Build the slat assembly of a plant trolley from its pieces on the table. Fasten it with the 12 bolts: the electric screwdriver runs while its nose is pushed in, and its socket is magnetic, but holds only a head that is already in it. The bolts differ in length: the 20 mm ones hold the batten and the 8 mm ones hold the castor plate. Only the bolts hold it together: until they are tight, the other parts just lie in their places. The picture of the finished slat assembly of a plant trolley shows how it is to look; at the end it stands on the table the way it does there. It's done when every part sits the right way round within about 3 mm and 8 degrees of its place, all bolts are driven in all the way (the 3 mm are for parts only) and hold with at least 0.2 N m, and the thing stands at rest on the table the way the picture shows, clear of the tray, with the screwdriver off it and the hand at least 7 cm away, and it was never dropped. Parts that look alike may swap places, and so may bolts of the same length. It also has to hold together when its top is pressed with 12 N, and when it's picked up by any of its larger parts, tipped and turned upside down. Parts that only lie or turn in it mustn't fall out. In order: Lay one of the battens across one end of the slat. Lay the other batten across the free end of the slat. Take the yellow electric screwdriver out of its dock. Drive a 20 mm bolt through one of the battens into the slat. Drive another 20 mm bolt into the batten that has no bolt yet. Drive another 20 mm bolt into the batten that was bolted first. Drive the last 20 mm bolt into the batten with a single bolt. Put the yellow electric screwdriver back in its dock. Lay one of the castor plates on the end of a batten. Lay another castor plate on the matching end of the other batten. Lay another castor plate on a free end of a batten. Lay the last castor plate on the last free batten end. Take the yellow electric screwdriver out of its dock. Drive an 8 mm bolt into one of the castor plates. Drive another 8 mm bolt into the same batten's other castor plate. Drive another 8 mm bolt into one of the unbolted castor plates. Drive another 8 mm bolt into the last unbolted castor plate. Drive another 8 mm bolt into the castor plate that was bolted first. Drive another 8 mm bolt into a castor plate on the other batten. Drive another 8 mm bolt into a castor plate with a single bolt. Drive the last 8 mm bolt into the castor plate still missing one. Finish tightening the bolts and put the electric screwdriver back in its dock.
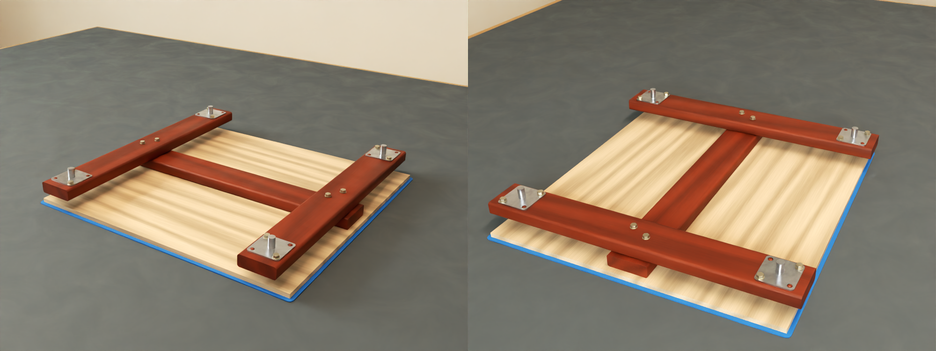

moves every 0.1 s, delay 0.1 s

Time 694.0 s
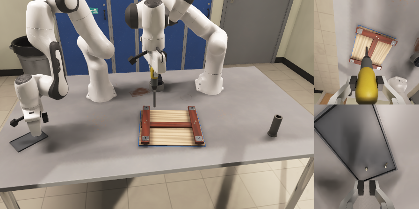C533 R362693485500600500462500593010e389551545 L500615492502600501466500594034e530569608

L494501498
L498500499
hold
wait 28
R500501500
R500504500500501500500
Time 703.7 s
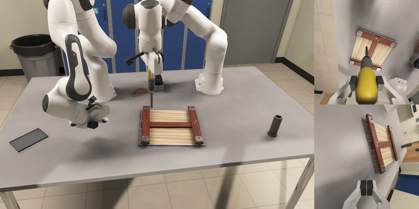C533 R451673485574553542567436463002e406551537 L498615491502600501466500594034e529570606

R554488500536517499500
R554488500537515500500
R552488498537513501500
R550489499536510501500
R546491502531508500500
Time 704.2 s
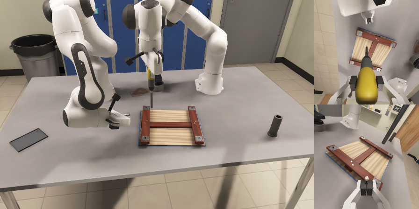C533 R476667485584527547554475419002e408556529 L498615491502600501466500594034e529570606

R539496505522505500500
R532500507513503500500
R525502509
R519503509
R513503507
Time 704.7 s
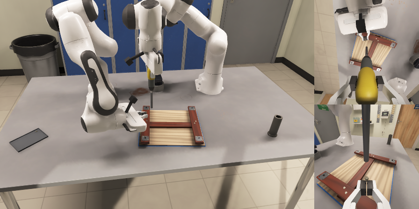C533 R495666489587514548548500412002e413561524 L498615491502600501466500594034e529570606

R508502505
R504501502
R501500500
hold
hold
hold
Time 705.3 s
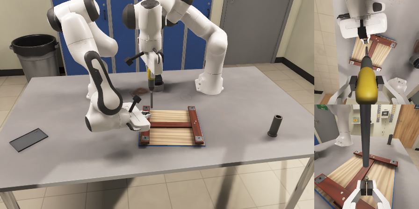C533 R497667490587514548548500412002e414561524 L498615491502600501466500594034e529570606

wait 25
L498501498
L496503497
L495505496
L494506496
L496506497
